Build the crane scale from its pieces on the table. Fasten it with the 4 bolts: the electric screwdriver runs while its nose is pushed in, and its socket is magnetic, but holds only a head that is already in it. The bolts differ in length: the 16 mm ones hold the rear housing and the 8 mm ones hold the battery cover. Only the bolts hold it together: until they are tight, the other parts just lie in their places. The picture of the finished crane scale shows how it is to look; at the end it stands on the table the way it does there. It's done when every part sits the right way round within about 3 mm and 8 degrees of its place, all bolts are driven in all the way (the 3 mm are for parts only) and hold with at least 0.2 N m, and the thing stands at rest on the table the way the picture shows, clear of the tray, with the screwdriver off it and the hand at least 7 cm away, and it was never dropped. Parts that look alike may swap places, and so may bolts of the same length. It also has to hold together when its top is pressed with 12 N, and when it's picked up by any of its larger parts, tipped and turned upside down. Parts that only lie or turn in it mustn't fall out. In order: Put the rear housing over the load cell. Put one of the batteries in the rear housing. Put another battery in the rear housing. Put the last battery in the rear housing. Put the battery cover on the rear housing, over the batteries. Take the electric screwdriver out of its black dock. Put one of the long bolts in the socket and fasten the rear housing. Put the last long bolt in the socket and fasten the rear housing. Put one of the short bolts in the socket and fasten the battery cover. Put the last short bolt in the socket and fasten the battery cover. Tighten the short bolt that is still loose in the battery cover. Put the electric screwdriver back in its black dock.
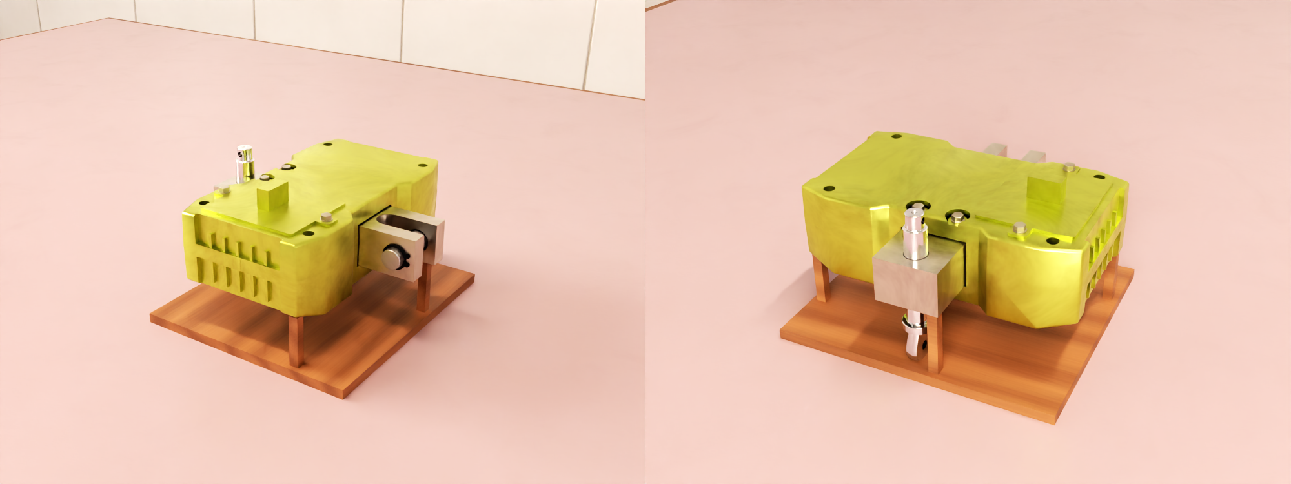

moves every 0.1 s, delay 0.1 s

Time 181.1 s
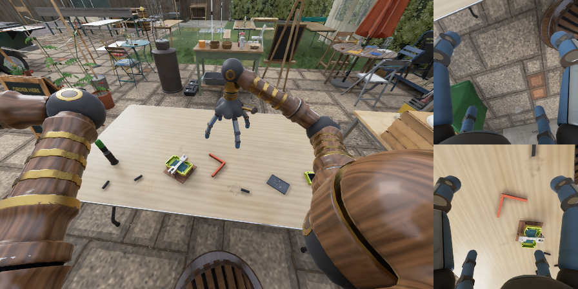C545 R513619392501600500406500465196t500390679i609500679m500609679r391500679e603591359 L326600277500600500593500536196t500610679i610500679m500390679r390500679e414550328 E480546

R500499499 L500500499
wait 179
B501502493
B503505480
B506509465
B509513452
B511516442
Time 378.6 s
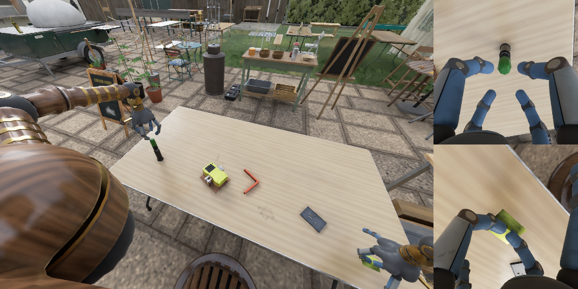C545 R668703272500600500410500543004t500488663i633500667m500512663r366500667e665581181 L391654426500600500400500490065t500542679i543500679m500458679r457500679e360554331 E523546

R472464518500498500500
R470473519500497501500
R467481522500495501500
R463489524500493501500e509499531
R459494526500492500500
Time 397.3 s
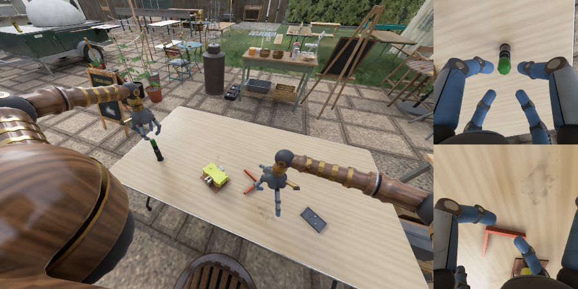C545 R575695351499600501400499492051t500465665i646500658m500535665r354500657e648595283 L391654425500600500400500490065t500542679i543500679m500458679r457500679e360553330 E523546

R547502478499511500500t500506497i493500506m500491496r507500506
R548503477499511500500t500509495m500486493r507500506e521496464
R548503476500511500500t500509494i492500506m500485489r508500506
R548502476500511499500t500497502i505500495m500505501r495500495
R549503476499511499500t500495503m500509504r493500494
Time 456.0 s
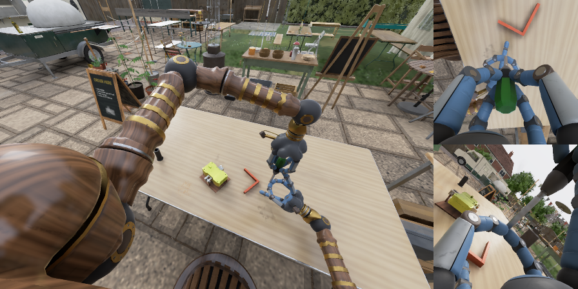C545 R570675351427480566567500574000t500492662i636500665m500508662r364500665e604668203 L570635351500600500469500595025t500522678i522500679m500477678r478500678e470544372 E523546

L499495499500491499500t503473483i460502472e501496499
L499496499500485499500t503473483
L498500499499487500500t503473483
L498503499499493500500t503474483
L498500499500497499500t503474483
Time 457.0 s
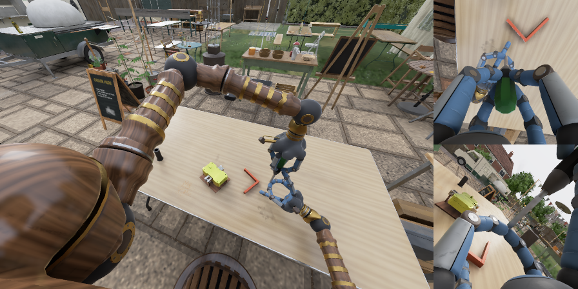C545 R570676351427480566567500574000t500492662i636500665m500508662r364500665e604668203 L570635350500600500438500579025t500522678i522500679m500477678r478500678e471542371 E523546

Rm501498499 L498500499t503473483
L498496500500498499500t503473483
L498495500500491499500t503474483e500496499
L499496499500484500500t503474483
L499499499500487500500t503473483
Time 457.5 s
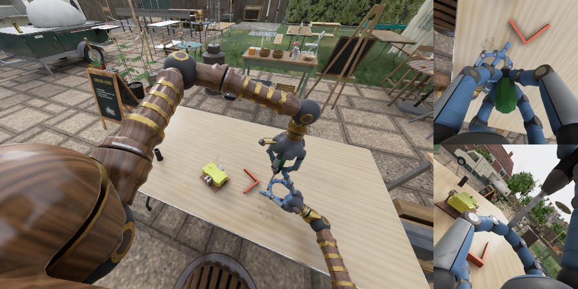C545 R570675351427480566567500574000t500492662i636500665m501508663r364500665e604668203 L570635351500600500429500570025t500522678i522500679m500477678r478500678e471541371 E523546

L499502499500494500500t503473483
L499501499500497499500t503473483
L499496499500497499500t503474483
L498495499500492500500t503474483e501497499
L498497499500485500500t503474483
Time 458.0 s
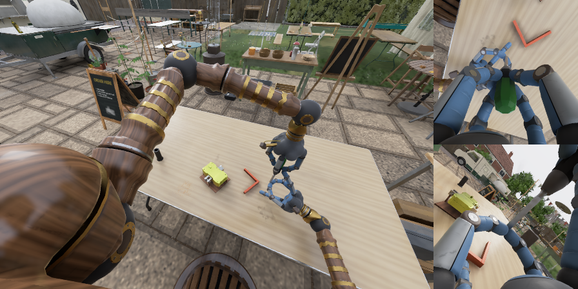C545 R570675351427480566567500574000t500492662i636500665m501508663r364500665e604668203 L570635350500600500420500561025t500522678i522500679m500477678r478500678e471541371 E523546

Rt500501500 L499500499500486499500t503473483
L499503499500493499500t503473483
L498502499499498500500t503474483
Lt503474483
L498498500t503474483e501498499
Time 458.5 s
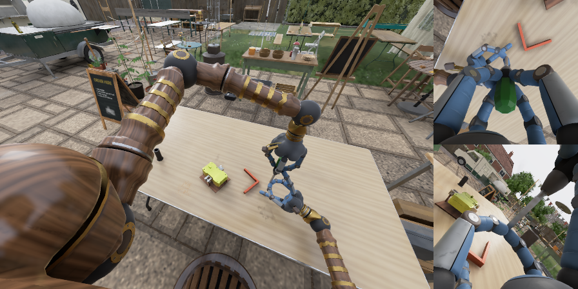C545 R570676351427480566567500574000t500492663i636500665m500508663r364500665e604668203 L570636350500600499412500547025t500522678i522500679m500477678r478500678e471540371 E523546

L498495500t503474483
L498493500t503473483
L498492500t503473483i460501471
Rt500501499m499498498 L498491500t503473483
L498490500t503474483
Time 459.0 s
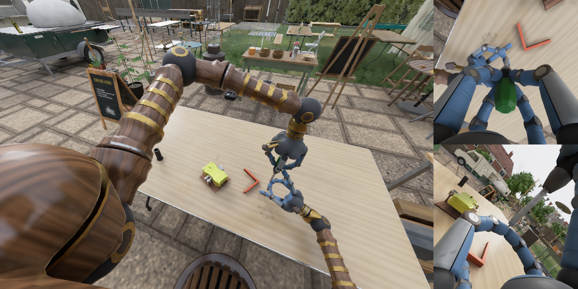C545 R570675351427480566567500574000t500492663i636500665m501508663r364500665e604668203 L570633351500600499412500547025t500522678i522500679m500477678r478500678e471538370 E523546

L497489501t503474483
Rm500498499 L496490501t503473483m501537474
R499500499 L493491501t503473483i460501472
L490492502t503473483
L487493504t503473483
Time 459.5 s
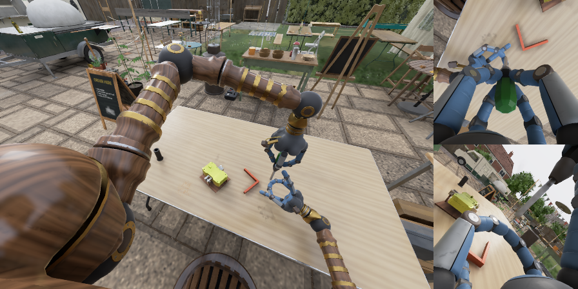C545 R570675351427480566567500574000t500493663i636500665m500507662r364500665e604668203 L568629352500600499412501547025t500522678i522500679m500477678r478500678e467536370 E523546

L486494506t503473483e489495501
L490495504t503473483
Lt503473483
Lt503473483
Lt503473483
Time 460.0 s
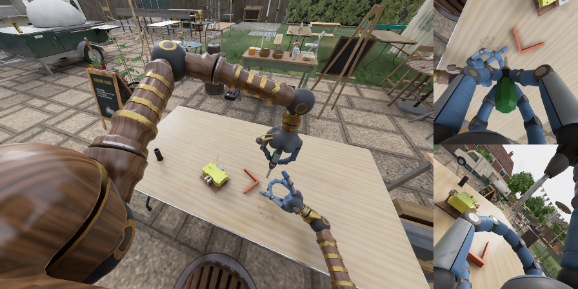C545 R570676351427480566567500574000t500493663i636500665m500507662r364500665e604668203 L564628353500600499412501547025t500522678i522500679m500477678r478500678e464535371 E523546

Lt503473483
Lt503473483
Lt503473483
Lt503473483
Lt503473483
Lt503473483
Lt503473483
Lt503473483
Lt503473483
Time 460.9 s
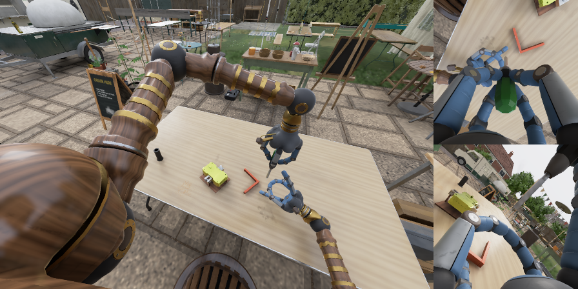C545 R570676351427480566567500574000t500493663i636500665m500507662r364500665e604668203 L564628353500600499412501547025t500522678i522500679m500477678r478500678e464535371 E523546

Lt503473483
Lt503473483
Lt503473483
Lt503473483
Lt503473483
Lt503473483
Lt503473483
Lt503473483
Lt503473483
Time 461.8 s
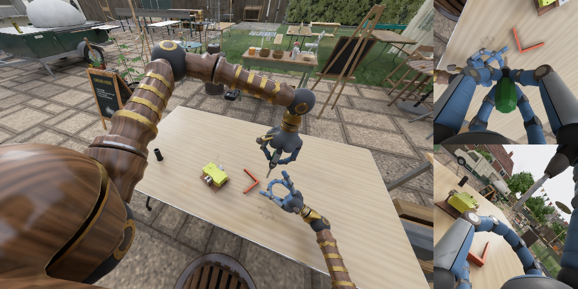C545 R570676351427480566567500574000t500493663i636500665m500507662r364500665e604668203 L564628353500600499412501547025t500522678i522500679m500477678r478500678e464535371 E523546

Lt503473483
Lt503473483
Lt503473483m500537474
Lt503473483
Lt503473483
Lt503473482
Lt503473482
Lt503473482
Lt503473483
Lt503473483
Lt503473482
Lt503473482
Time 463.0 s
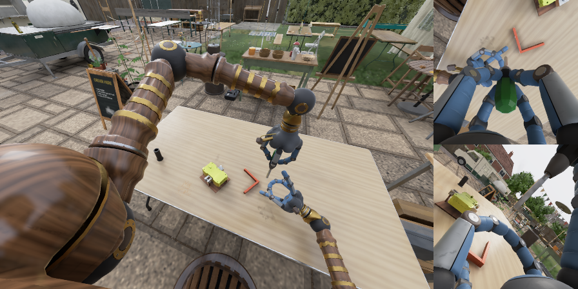C545 R570676351427480566567500574000t500493663i636500665m500507662r364500665e604668203 L564628353500600499412501547025t500522678i522500679m500477678r478500678e464535371 E523546

Lt503473482
Lt503473483
Lt503473483
Lt503473482
Lt503473482
Lt503473482
Lt503473483
R500497499t500502498i501500500m500497498r499500499 L497499500501499500500t503473483
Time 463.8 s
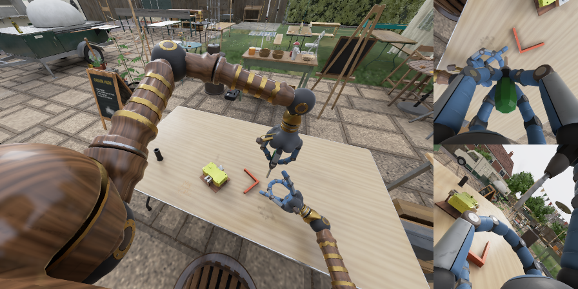C545 R570676351427480566567500574000t500493663i636500665m500507662r364500665e604668203 L564628353500600499412501547025t500522678i522500679m500477678r478500678e464535371 E523546

R505490496499500499500t500508494i499500501m500489491r501500501 L489502505501493500500t503473483
R511483493498499497500t500513489i494500504m500481483r504500503 L479505510500487500500t503473482
R516481490493499492500t500516485i493500505m500477477r508500505e531484486 L471508515500481500500t503473482e474500502
R520483488488500488500t500515486i492500505m500477478r508500505 L466510519500478500500t503473483
R521487488486500485500t500512489i492500505m500481482r508500505e547468484 L467510518500479500500t503473483e471499501
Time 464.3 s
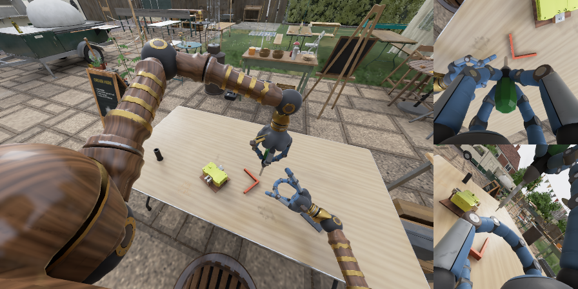C545 R578669348426495567567501574000t500495661i630500669m500505661r370500670e617660197 L553632360500600500402500522025t500522678i522500679m500477678r478500678e453534371 E523546

R519492489485500484500t500515487i492500505m500477479r508500505e539471491 L471509515500481500500t503473482
R517496490484500484500i491500505m500477478r509500505e541467495 L473508513500482500500t503473482i460502471
R518496490483500482500t500514488i496500502m500479480r504500502e547459501 L471509515500481500500t503473483
R520495490481500479500t500506493i508500495m500488489r492500495e543461508 L466510518500478500500t503473483
R522495489478500477500t500498499i516500490m500500498r480500487e533471517 L462513520500476500500t503473483i460501472
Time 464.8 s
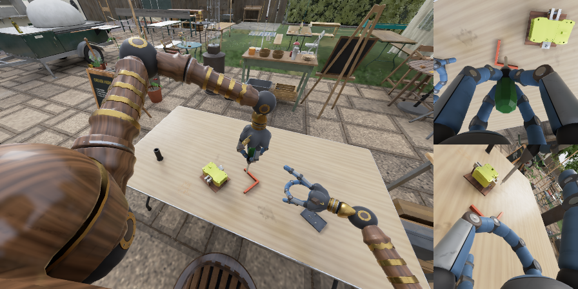C545 R589668342432541561567502574000t500495661i622500674m500505661r377500674e640641194 L537638369500600500401500484025t500522678i522500679m500478678r478500678e438533371 E523546

R524496488475501475500t500493502i516500489m500507502r479500486e524480528 L458513523500474500500t503473483
R526497488474501473500t500495502i516500488m500506502r485500488e523482540 L457513524500472500500t503473482
R527497488474501472500t500495502i512500491m500506503r492500493e533466548 L457513523500472500500t503473482i460501471
R526498489474501473500m500504501 L459513522500472500500t503473482
R526501489475501474500t500498500 L459513522500473500500t503473483e472503494
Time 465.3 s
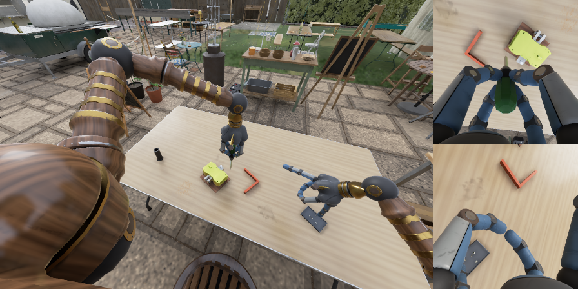C545 R604668335462585535570502572004t500488663i645500659m500512663r356500659e652630208 L517645380500600500419500441025t500522678i522500679m500477678r478500678e424533368 E523546

R525505489477501476500 L461513522500474500500t503473483
R525512488481501480500 L467511517500479500500t503473483e481504495
R525522487486500485500 L476510510500485500500t503473483
R524532486491500490500e502494511 L487508504500492500500t503473483
R523539487495500495500 L496506500t503473482
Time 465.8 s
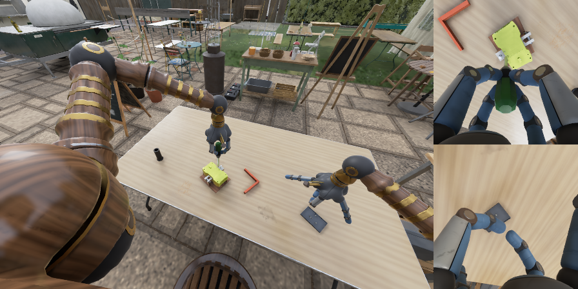C545 R620676328496600504571500570008t500487663i646500658m500514663r354500658e664608229 L501653389501600499448500414025t500522678i522500679m500477678r478500678e411535364 E523546

R523543487 L499504499t503473483
R522544487499500499500e494514486 L500502499501500500500t503473483
R521543487 Lt503473483
R519539489 Lt503473483
R514530492 L498499500t503473483
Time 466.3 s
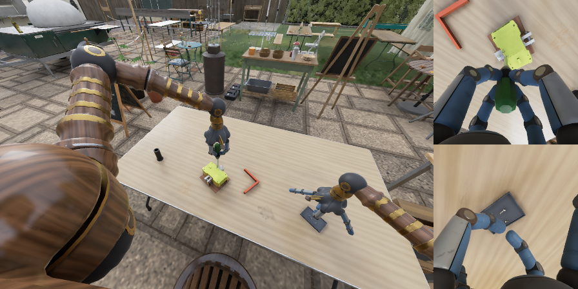C545 R632700322499600500571501570008t500486663i646500658m500514663r354500658e661614224 L500655389501600500449500414025t500522678i522500679m500477678r478500678e409536365 E523546

R509519494e498505496 Lt503473483
R504509496 Lt503473483
Lt503473483
Lt503473483
Lt503473483
Lt503473483
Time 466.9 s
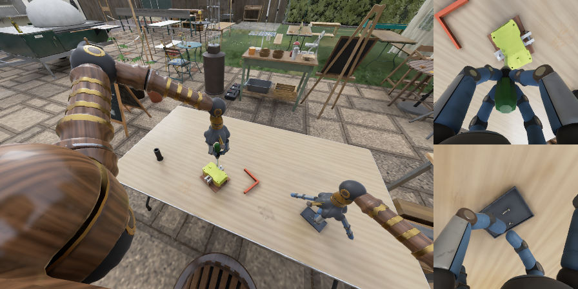C545 R636707320500600500571500570008t500486663i646500658m500514663r354500658e660617220 L500655390501600500449500414025t500522678i522500679m500477678r478500678e409536365 E523546

Lt503473483
Lt503473483
Lt503473483
Lt503473483
Lt503473483
Lt503473483
Lt503473483
Lt503473483
Lt503473483
Lt503473483
Lt503473483
Lt503473483
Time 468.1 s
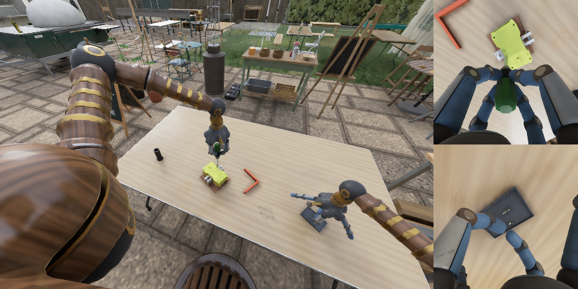C545 R636707320500600500571500570008t500486663i646500658m500514663r354500658e660617220 L500655390501600500449500414025t500522678i522500679m500477678r478500678e409536365 E523546

Lt503473483
Lt503473483
Lt503473483
Lt503473483
Lt503473483i460501472
Lt503473483
Lt503473483
Lt503473483
L499499499t503473483
L498500498t503473483
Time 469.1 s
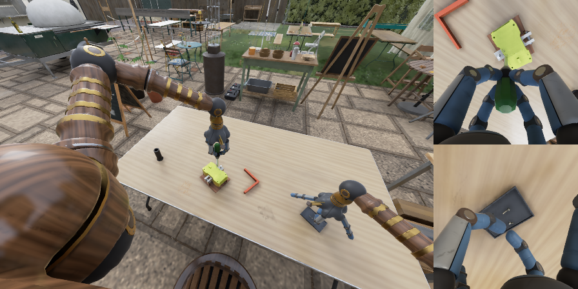C545 R636707320500600500571500570008t500486663i646500658m500514663r354500658e660617220 L500655390501600500449500414025t500522678i522500679m500477678r478500678e409536365 E523546

L498501498t503473483
L499501499t503473483
L499501499t503473483
L499501499t503473483
L499501499t503473483
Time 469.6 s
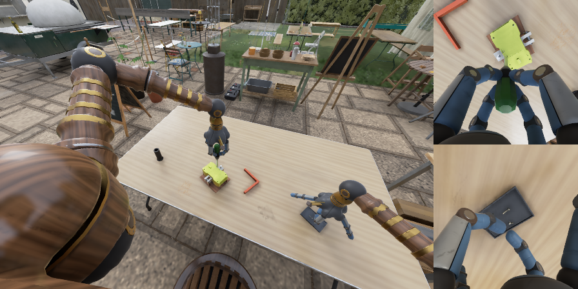C545 R636707320500600500571500570008t500486663i646500658m500514663r354500658e660617220 L500656389501600500449500414025t500522678i522500679m500477678r478500678e409537365 E523546

L499501499t503473483
L499501499t503473483
L499501499t503473483e505501502
Lt503473483
Lt503473483
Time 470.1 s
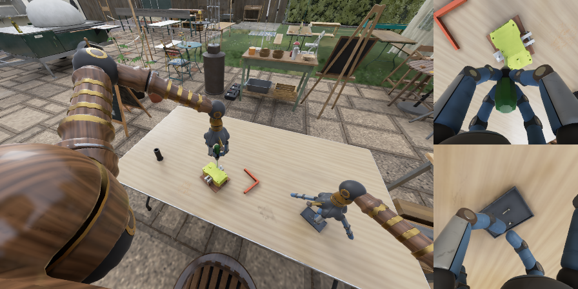C545 R636707320500600500571500570008t500486663i646500658m500514663r354500658e660617220 L500658389501600500449500414025t500522678i522500679m500477678r478500678e410538365 E523546

L499499499t503473483
Lt503473483
Lt503473483
Lt503473483
Lt503473483
Lt503473483
Lt503473483
Lt503473483
Lt503473483
L500500500t503473483
L500501500t503473483
L499502499t503473483
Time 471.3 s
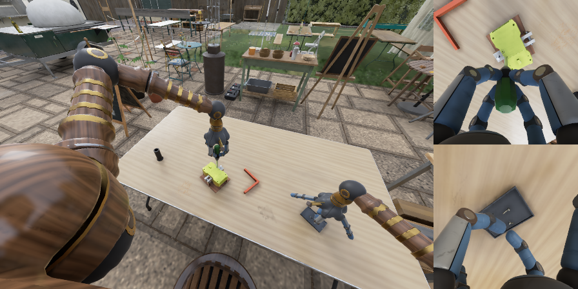C545 R636707320500600500571500570008t500486663i646500658m500514663r354500658e660617221 L500659390501600500449500414025t500522678i522500679m500477678r478500678e410538365 E523546

L499501498t503473483
L499502498t503473483
L499503499t503473483m501537475
L499503500t503473483
L499503499t503473483
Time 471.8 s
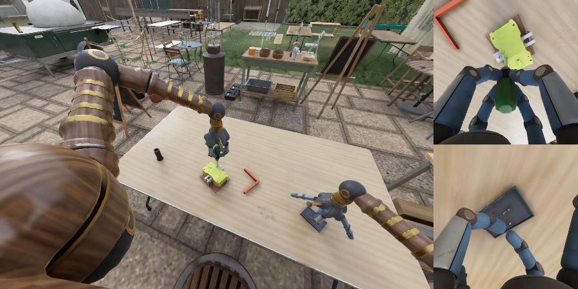C545 R636707321500600500571500570008t500486663i646500658m500514663r354500658e660617221 L500659390501600500449500414025t500522678i522500679m500477678r478500678e410539366 E523546

Lt503474483i461501473
Lt503474483
Lt503473483
Lt503473483
L499502499t503473483
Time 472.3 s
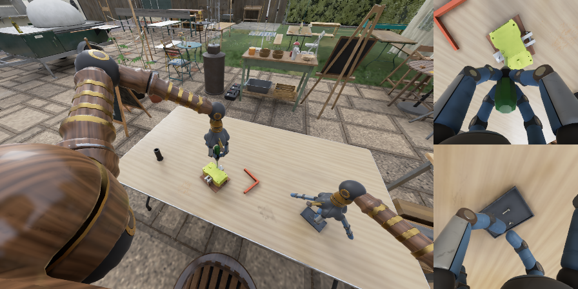C545 R636707321500600500571500570008t500486663i646500658m500514663r354500658e660617221 L500660390501600500449500414025t500522678i522500679m500477678r478500678e410539366 E523546

Lt503474483
Lt503474483
Lt503473483
Lt503473483m500537475
Lt503473483
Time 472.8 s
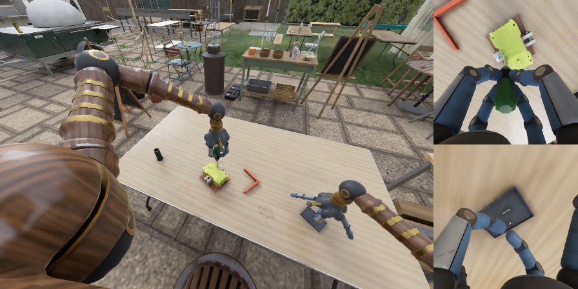C545 R636707321500600500571500570008t500486663i646500658m500514663r354500658e660617221 L500660390501600500449500414025t500522678i522500679m500477678r478500678e410539366 E523546

L500502499t503473483
Lt503473483i460501472
Lt503474483
Lt503474483
Lt503473483
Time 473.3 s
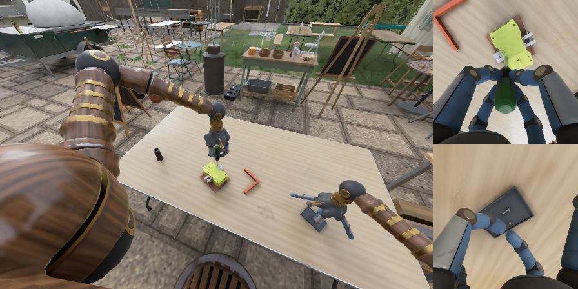C545 R636707321500600500571500570008t500486663i646500658m500514663r354500658e660617221 L500660390501600500449500414025t500522678i522500679m500477678r478500678e410539366 E523546

Lt503473483
Lt503473483
Lt503474483
Lt503474483
Lt503473483
Lt503473483
Lt503473483
Lt503474483
Lt503474483
Lt503473483
Lt503473483
Lt503473483
Lt503474483
Lt503474483
Lt503473483
Lt503473483
Lt503473483
Lt503474483
Lt503474483
Lt503473483
Lt503473483
Lt503473483
Lt503474483
Lt503474483
Lt503473483
Lt503473483
Lt503473483
Lt503474483
Lt503474483
Lt503473483
Lt503473483
Lt503473483
Lt503474483
Lt503474483
Lt503473483
L498502498t503473483
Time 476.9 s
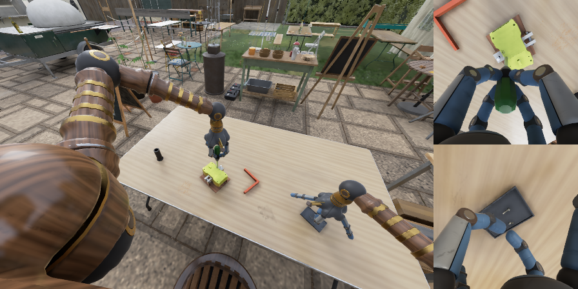C545 R636707321500600500571500570008t500486663i646500658m500514663r354500658e660617221 L500660390501600500449500414025t500522678i522500679m500477678r478500678e410539366 E523546

Lt503473483
L499502499t503473483i461501473
Lt503473483
L499502499t503473483
Lt503473483i460501472
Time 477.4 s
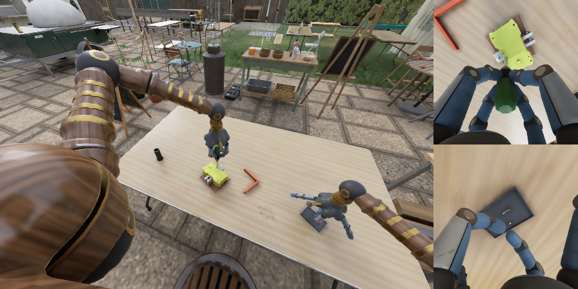C545 R636707321500600500571500570008t500486663i646500658m500514663r354500658e660617221 L500660390501600500449500414025t500522678i522500679m500477678r478500678e410539366 E523546

L499502499t503474483
Lt503473483
L499503499t503473483i461501473
Lt503473483
Lt503474483
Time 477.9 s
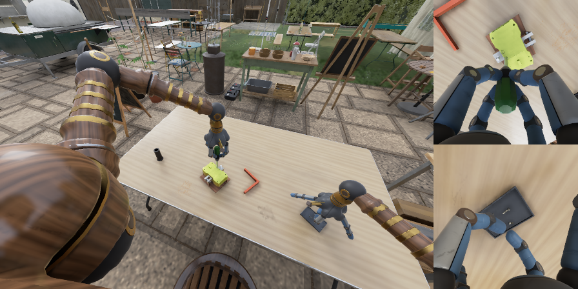C545 R636707321500600500571500570008t500486663i646500658m500514663r354500658e660617221 L500661390501600500449500414025t500522678i522500679m500477678r478500678e410540366 E523546

Lt503474483i460501472
Lt503473483
Lt503473483
L499502499t503473483i461501473
Lt503474483
